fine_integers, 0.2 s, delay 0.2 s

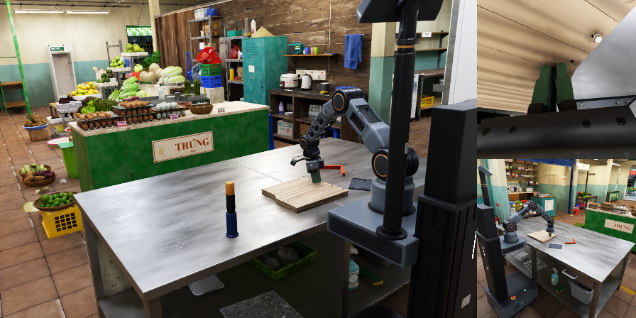R 540 -103 804, -15 -12 -98, 62 -78 0, 6. Base. Camera -700 1111 1415, 81 -51 -28, -54 -84 -4
54049,-10272,80426,28934,10130,-2758,605,0,0,0

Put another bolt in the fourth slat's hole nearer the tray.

54049,-10277,80392,28937,10134,-2769,2105,4,0,-4
